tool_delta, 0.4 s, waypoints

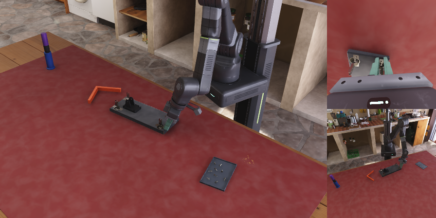R 15 939 1176, -33 94 9, -25 0 -97, 12. Base. Camera 971, 0 59 81, 100 0 0

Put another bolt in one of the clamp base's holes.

R498500494500500500501 B500500500
